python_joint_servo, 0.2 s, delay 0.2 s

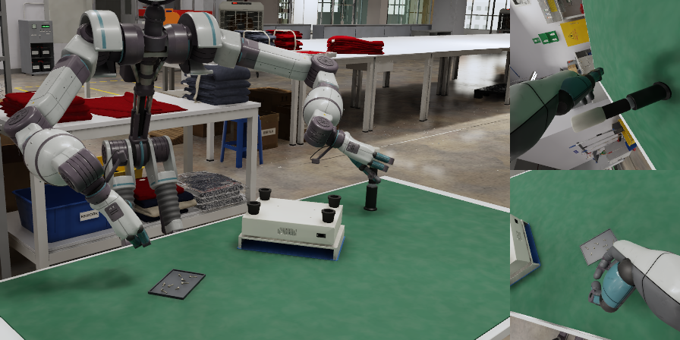R joints 71 38 -43 61 86 -84 21, 782 -292 111, -56 54 -63, 80 16 -58, 0, tips 24 44 134, 27 72 136, 8 54 89. L joints 75 71 -80 108 4 -94 33, 624 632 176, -19 90 -38, -98 -19 6, 0, tips 83 -118 99, 33 -92 126, 7 -97 133. Torso joints 501. Base. Camera 2296 -789 715, -84 47 -26, 48 88 3
right.servo_j([1.235, 0.672, -0.753, 1.059, 1.498, -1.467, 0.364])
right.gripper.move(0.000)
right.move_thumb(0.024, 0.044, 0.134)
right.move_index(0.027, 0.072, 0.136)
right.move_middle(0.008, 0.054, 0.089)
left.servo_j([1.305, 1.234, -1.402, 1.876, 0.068, -1.637, 0.581])
left.gripper.move(0.000)
left.move_thumb(0.083, -0.118, 0.099)
left.move_index(0.033, -0.092, 0.126)
left.move_middle(0.007, -0.097, 0.133)
torso.move(0.501)
base.move(0.000, 0.000, 0.000)

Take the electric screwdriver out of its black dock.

right.servo_j([1.292, 0.666, -0.887, 1.140, 1.296, -1.454, 0.698])
right.gripper.move(0.001)
right.move_thumb(0.024, 0.045, 0.134)
right.move_middle(0.008, 0.054, 0.093)
left.servo_j([1.306, 1.235, -1.401, 1.879, 0.069, -1.637, 0.581])
